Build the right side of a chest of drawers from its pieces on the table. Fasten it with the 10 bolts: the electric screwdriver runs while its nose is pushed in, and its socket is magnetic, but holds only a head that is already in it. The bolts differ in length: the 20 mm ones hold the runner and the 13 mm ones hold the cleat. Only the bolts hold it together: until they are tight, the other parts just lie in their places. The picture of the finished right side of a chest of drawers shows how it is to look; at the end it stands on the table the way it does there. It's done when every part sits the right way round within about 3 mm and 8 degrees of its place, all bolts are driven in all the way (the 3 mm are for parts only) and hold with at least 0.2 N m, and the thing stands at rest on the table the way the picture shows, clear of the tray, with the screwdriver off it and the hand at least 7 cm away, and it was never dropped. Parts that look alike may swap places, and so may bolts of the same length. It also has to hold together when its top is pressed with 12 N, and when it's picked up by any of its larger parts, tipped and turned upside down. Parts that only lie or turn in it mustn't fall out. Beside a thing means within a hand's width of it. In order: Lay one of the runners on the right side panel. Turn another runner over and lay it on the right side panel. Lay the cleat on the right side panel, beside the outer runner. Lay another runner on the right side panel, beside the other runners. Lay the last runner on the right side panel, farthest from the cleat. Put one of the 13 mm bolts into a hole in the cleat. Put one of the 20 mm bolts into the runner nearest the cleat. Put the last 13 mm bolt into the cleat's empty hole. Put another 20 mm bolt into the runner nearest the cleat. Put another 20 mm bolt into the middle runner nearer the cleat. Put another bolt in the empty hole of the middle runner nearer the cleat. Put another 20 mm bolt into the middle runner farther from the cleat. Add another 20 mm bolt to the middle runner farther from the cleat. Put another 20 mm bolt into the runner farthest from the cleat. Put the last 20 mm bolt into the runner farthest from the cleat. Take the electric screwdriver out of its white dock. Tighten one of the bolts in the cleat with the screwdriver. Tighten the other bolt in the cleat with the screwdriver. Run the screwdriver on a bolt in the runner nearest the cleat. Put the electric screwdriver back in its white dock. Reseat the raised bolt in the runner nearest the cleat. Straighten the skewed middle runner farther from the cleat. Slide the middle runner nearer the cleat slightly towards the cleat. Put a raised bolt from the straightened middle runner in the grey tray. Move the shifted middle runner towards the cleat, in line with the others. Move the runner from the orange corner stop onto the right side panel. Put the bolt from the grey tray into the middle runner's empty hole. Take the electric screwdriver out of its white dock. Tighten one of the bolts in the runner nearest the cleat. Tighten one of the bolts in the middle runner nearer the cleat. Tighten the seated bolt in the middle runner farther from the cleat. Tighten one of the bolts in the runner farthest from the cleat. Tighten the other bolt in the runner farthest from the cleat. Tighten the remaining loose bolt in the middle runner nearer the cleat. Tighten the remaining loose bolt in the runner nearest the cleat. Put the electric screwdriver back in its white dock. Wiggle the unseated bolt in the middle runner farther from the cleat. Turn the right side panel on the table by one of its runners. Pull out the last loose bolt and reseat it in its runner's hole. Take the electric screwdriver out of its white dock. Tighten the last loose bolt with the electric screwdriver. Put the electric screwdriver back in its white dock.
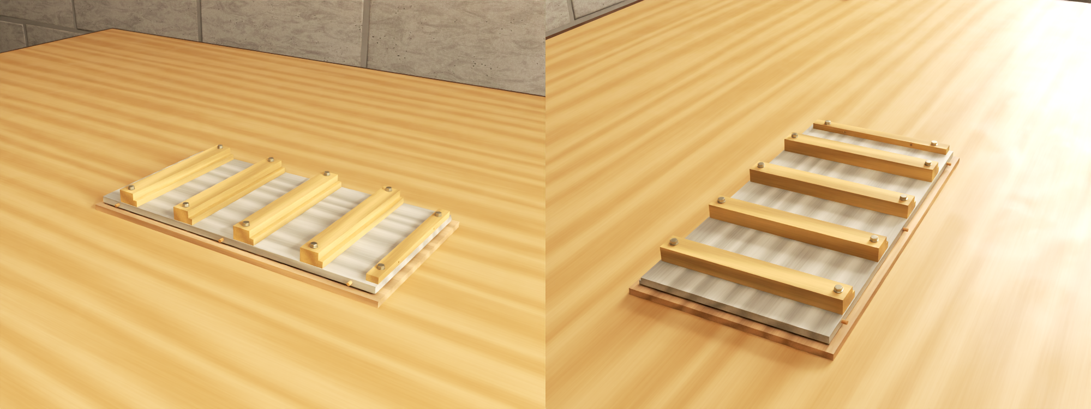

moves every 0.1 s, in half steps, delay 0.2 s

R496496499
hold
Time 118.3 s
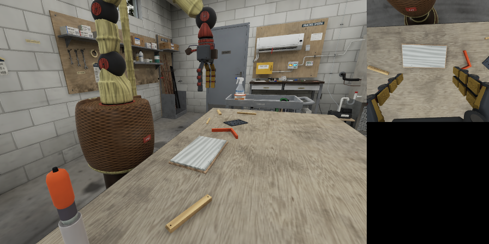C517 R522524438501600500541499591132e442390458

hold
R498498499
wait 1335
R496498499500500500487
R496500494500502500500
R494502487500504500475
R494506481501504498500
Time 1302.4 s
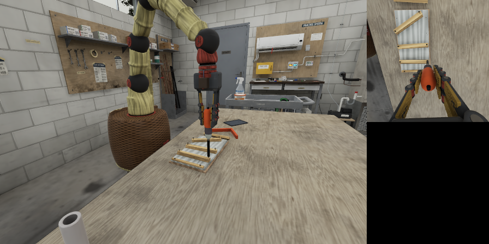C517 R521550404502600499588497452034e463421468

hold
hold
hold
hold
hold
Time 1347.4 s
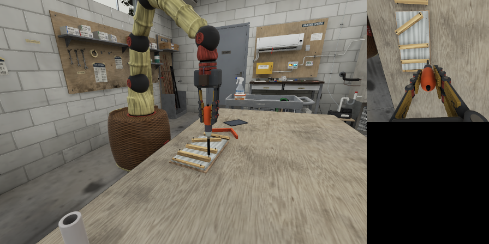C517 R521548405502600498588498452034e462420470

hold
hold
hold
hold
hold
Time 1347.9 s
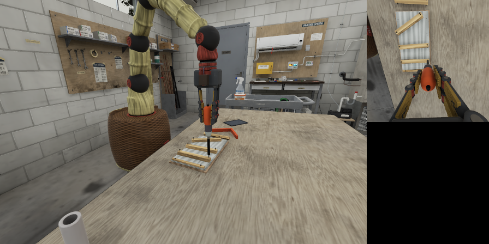C517 R521548405502600498588498452034e462420470

hold
hold
hold
hold
hold
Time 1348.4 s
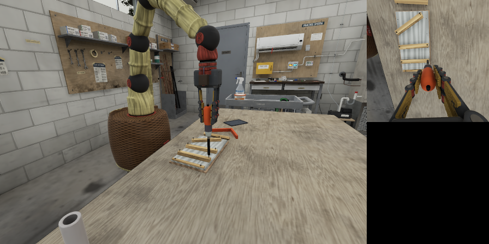C517 R521548405502600498588498452034e462420470

hold
hold
hold
hold
hold
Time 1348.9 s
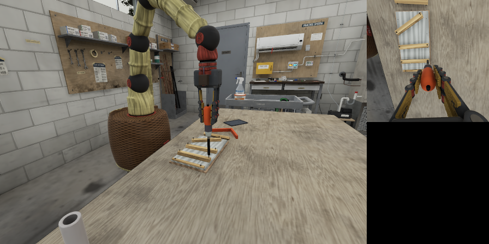C517 R521548405502600498588498452034e462420470

hold
hold
hold
hold
hold
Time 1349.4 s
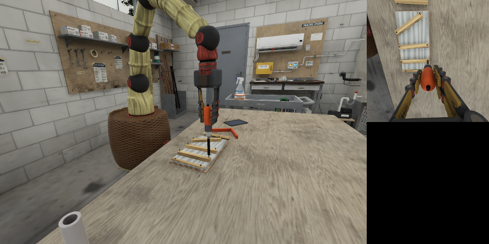C517 R521548405502600498588498452034e462420470

hold
hold
hold
hold
hold
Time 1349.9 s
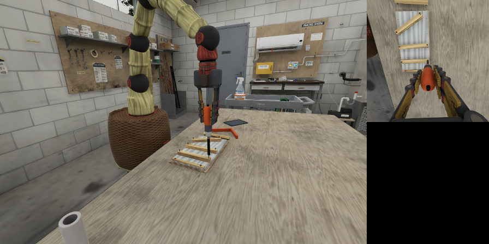C517 R521548405502600498588498452034e462420470

hold
hold
hold
hold
hold
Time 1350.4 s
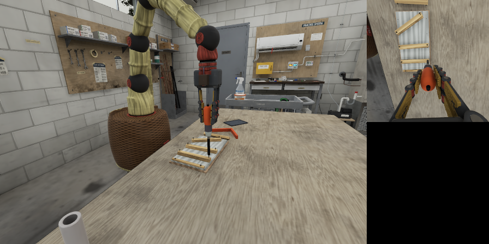C517 R521548405502600498588498452034e462420470

hold
hold
hold
hold
hold
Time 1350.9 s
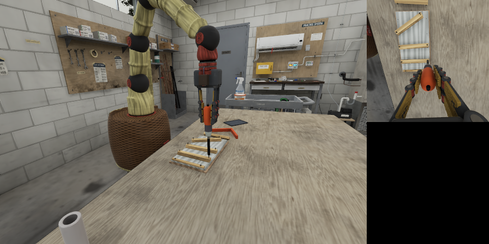C517 R521548405502600498588498452034e462420470

hold
hold
hold
hold
hold
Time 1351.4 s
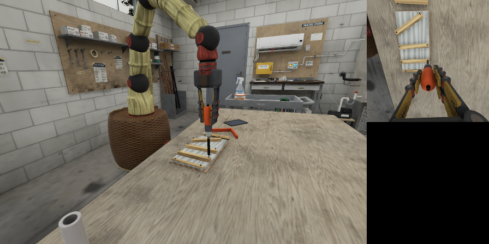C517 R521548405502600498588498452034e462420470

hold
hold
hold
hold
hold
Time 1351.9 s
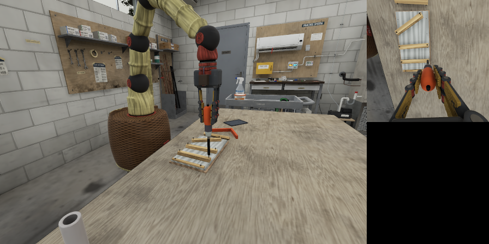C517 R521548405502600498588498452034e462420470

hold
hold
hold
hold
hold
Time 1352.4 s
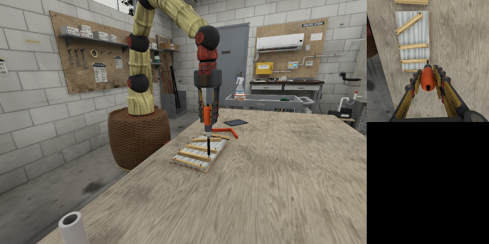C517 R521548405502600498588498452034e462420470

hold
hold
hold
hold
R499494502
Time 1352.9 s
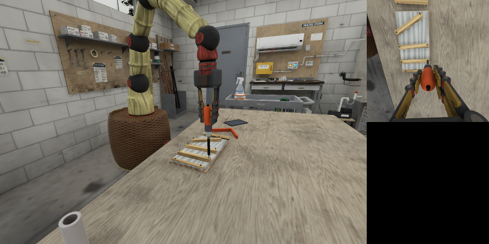C517 R521548405502600498588497452034e462420470

R499492502
R499490502
hold
R497492501
R499492502
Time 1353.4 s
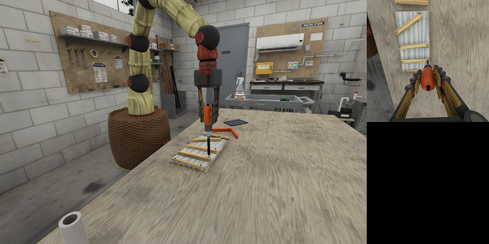C517 R521547405502600498588498452034e462419470

hold
R499492502
hold
R499492502
R499492502
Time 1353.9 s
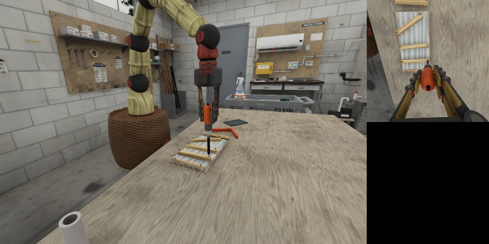C517 R521547405502600499588498452034e462419470

R499490502
hold
R499492502
R499492502
hold
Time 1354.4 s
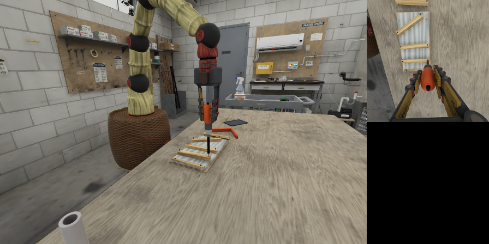C517 R521546405501600499588498452034e461419470

R499492502
R501492503
R501490503
hold
R499492502
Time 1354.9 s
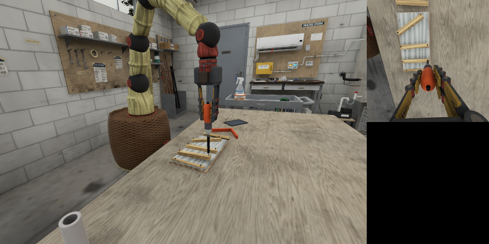C517 R521545405501600499588498452034e461419471

hold
R499492502
R499490502
hold
hold
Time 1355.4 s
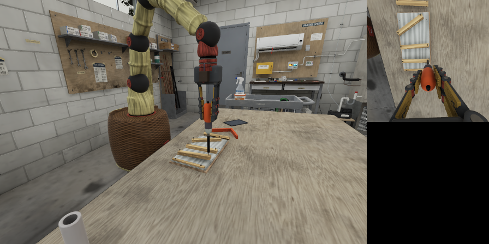C517 R521545405501600499588498452034e461419471

hold
hold
hold
hold
hold
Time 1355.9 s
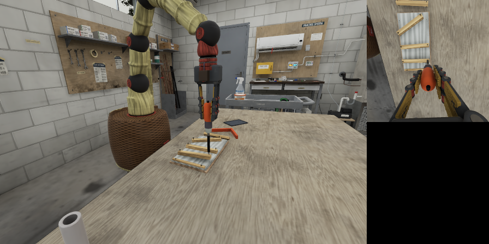C517 R521544405501600498588498452034e461419471

hold
hold
hold
hold
hold
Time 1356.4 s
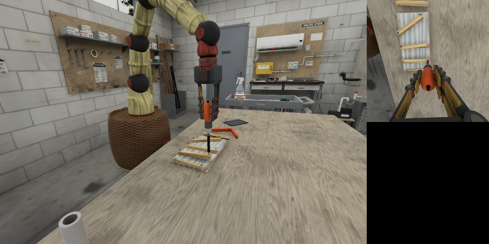C517 R521544405502600498588498452034e461419471

hold
hold
hold
hold
hold
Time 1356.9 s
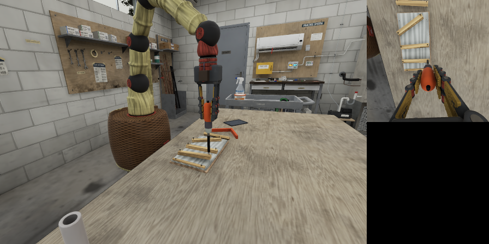C517 R521544405502600498588498452034e461419471

hold
hold
hold
hold
hold
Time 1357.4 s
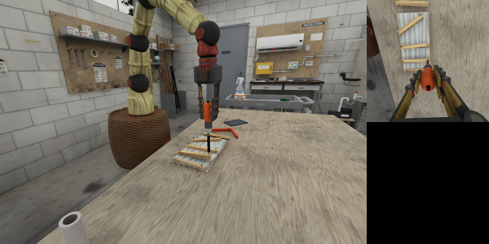C517 R521544405502600498588498452034e461419471

hold
hold
hold
hold
hold
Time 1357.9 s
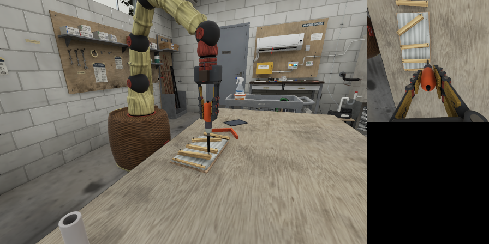C517 R521544405502600498588498452034e461419471

hold
hold
hold
hold
hold
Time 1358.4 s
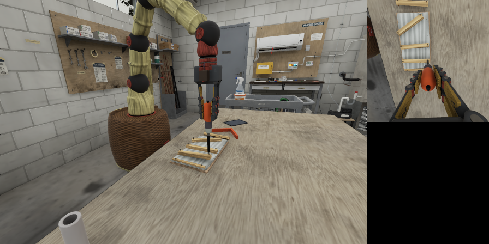C517 R521544405502600498588498452034e461419471

hold
hold
hold
hold
hold
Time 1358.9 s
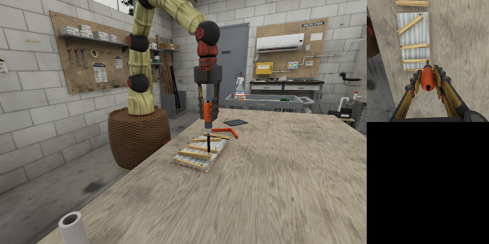C517 R521544405502600498588498452034e461419471

hold
hold
hold
hold
hold
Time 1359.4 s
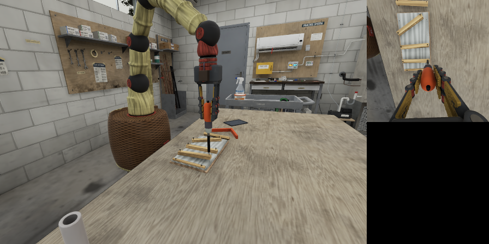C517 R521544405502600498588498452034e461419471

hold
hold
hold
hold
hold
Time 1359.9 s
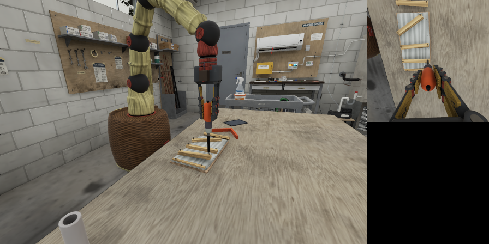C517 R521544405502600498588498452034e461419471

hold
hold
hold
hold
hold
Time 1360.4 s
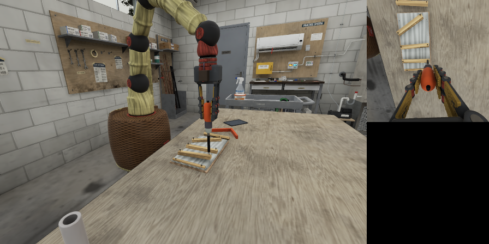C517 R521544405502600498588498452034e461419471

hold
hold
hold
hold
hold
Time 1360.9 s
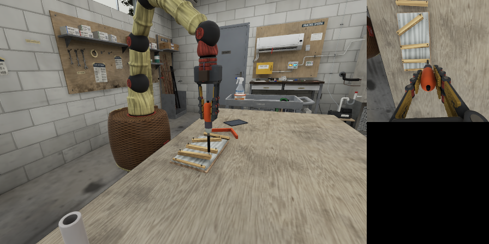C517 R521544405502600498588498452034e461419471

hold
hold
hold
hold
hold
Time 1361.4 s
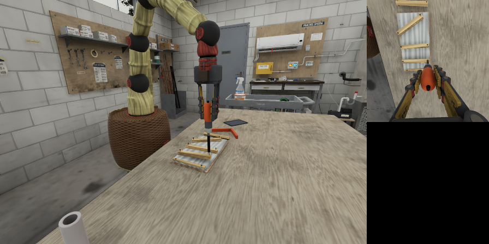C517 R521544405502600498588498452034e461419471

hold
hold
hold
hold
hold
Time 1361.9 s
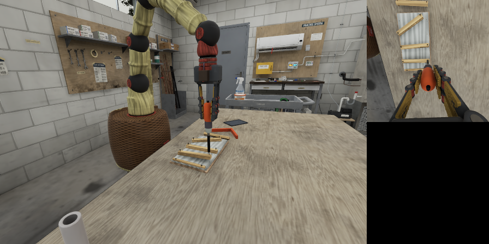C517 R521544405502600498588498452034e461419471

hold
hold
hold
hold
hold
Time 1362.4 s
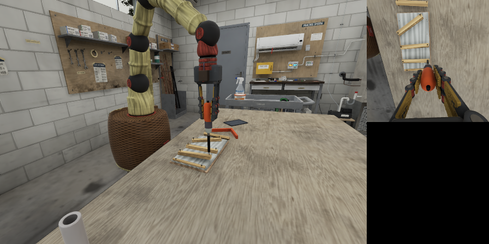C517 R521544405502600498588498452034e461419471

hold
hold
hold
hold
hold
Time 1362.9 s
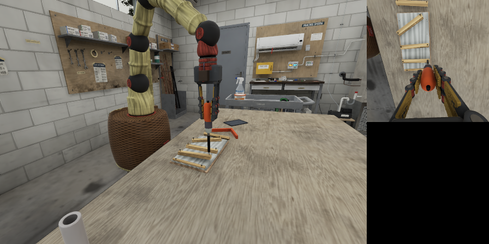C517 R521544405502600498588498452034e461419471

hold
hold
hold
hold
hold
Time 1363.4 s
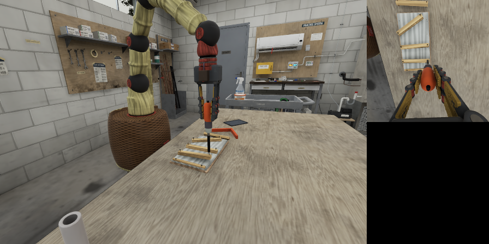C517 R521544405502600498588498452034e461419471

hold
hold
hold
hold
hold
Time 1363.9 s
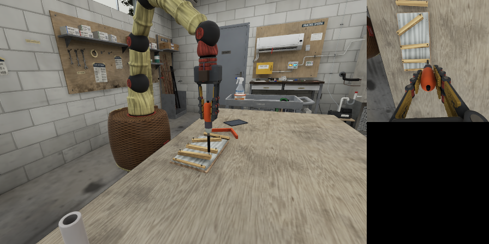C517 R521544405502600498588498452034e461419471

hold
hold
hold
hold
hold
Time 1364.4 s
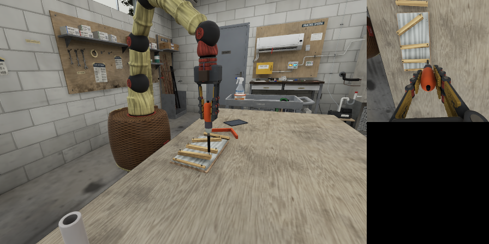C517 R521544405502600498588497452034e461419471

hold
hold
hold
hold
hold
